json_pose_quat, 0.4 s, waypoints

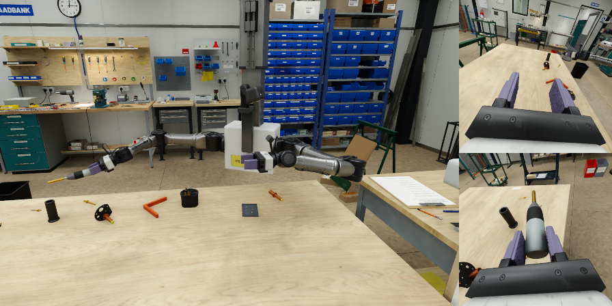R 523 -722 169, 71 -63 -32, -66 -75 0, 37. L 512 113 311, 50 -87 1, -87 -50 0, 56. Base. Camera 1494 407 689, -89 -33 -32, -35 94 -1
{"right": {"position": [0.523, -0.722, 0.169], "rotation": [0.206, 0.759, -0.287, 0.548], "gripper": 0.037}, "left": {"position": [0.512, 0.113, 0.311], "rotation": [0.354, 0.610, -0.354, 0.614], "gripper": 0.056}, "base": [0.000, 0.000, 0.000]}

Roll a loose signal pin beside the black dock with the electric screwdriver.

{"right": {"position": [0.555, -0.785, 0.116], "rotation": [0.156, 0.783, -0.214, 0.563], "gripper": 0.000}, "left": {"position": [0.513, 0.112, 0.311]}}
